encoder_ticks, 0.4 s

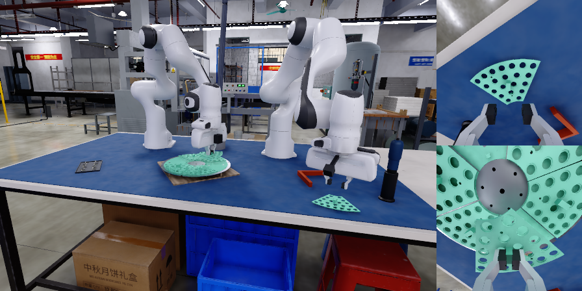R joints 35 24 15 127 -13 30 -6, 405 65 92, 0 -1 -100, -91 41 -1, 7. L joints -33 28 14 123 -13 30 -38, 597 532 75, 0 0 -100, -49 -87 0, 34. Camera 1406 326 380, -95 -21 -24, -22 97 1
2444,2319,2222,3496,1905,2395,1978,7,1676,2367,2207,3452,1903,2388,1613,34

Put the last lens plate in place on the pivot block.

2475,2379,2213,3464,1878,2368,1998,0,1676,2367,2207,3452,1903,2388,1613,34
